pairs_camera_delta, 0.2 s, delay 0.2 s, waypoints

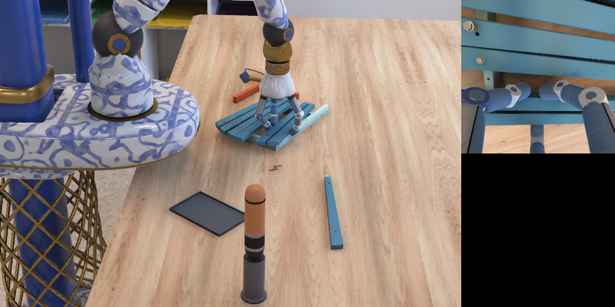R 114 -70 1935, 1 88 48, 86 -25 45, 35, tips 0 -19 143, 12 3 141, -40 22 147. Base. Camera 903, 0 -88 -48

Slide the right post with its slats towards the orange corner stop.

position x=-22 y=-4 z=+6 rotation rx=+0.2 ry=+2.5 rz=+1.8 grip=-14 thumb thumb_x=+0 thumb_y=+6 thumb_z=-3 index index_x=-5 index_y=+1 index_z=-2 middle middle_x=+27 middle_y=-14 middle_z=-8 | base forward=+0 left=+0 turn_left=+0.0
